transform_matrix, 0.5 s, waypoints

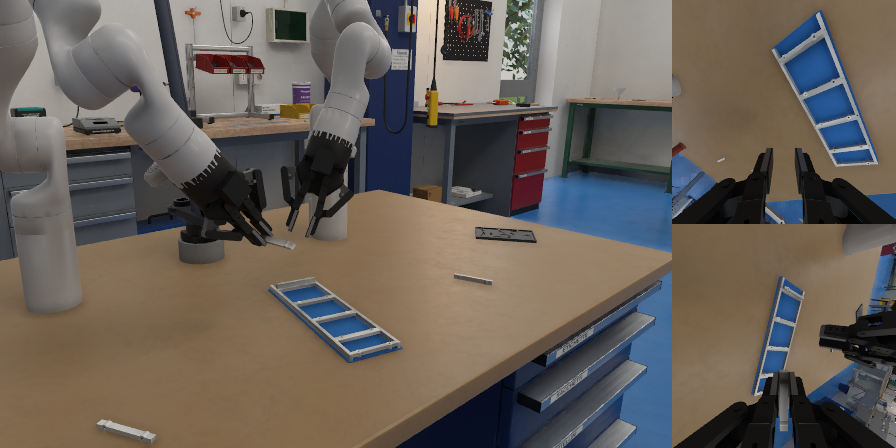R 417 -131 178, 0 66 -75, -7 75 66, 9. L 380 -11 165, -1 -44 -90, 68 66 -33, 24. Camera 1093 -584 408, -71 65 -26, 67 74 1
right matrix: -0.998 -0.068 0.000 0.417 -0.051 0.752 0.657 -0.131 -0.045 0.656 -0.754 0.178; gripper: 0.009
left matrix: -0.733 0.680 -0.007 0.380 0.611 0.655 -0.444 -0.011 -0.297 -0.329 -0.896 0.165; gripper: 0.024

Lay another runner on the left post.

right matrix: -1.000 0.000 -0.001 0.403 -0.001 0.707 0.707 -0.121 0.001 0.707 -0.707 0.186; gripper: 0.000
left matrix: -0.968 0.252 0.000 0.419 0.196 0.751 -0.630 -0.035 -0.159 -0.610 -0.777 0.207
